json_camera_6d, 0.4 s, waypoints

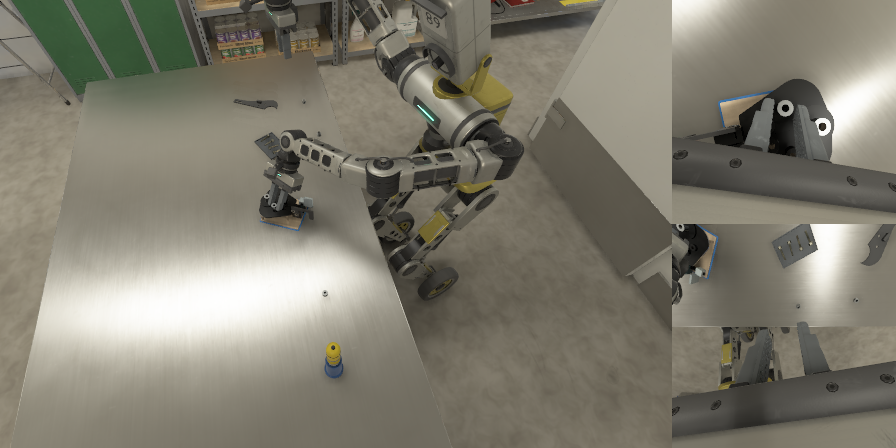R -145 -492 1056, 2 58 82, -43 -73 53, 30. L -184 -63 1137, -32 80 50, -77 -53 35, 23. Base. Camera 1743, 0 -55 -83
{"right": {"position": [-0.145, -0.492, 1.056], "rotation": [-0.904, 0.359, -0.233, -0.427, -0.733, 0.529], "gripper": 0.030}, "left": {"position": [-0.184, -0.063, 1.137], "rotation": [-0.548, 0.275, -0.790, -0.773, -0.527, 0.352], "gripper": 0.023}, "base": [0.000, 0.000, 0.000]}

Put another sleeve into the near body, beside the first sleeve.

{"right": {"position": [-0.184, -0.499, 1.169], "rotation": [-0.953, 0.248, -0.174, -0.303, -0.750, 0.587], "gripper": 0.030}, "left": {"position": [-0.168, -0.075, 1.100], "rotation": [-0.557, 0.300, -0.774, -0.773, -0.530, 0.350], "gripper": 0.023}, "base": [0.000, 0.000, 0.000]}
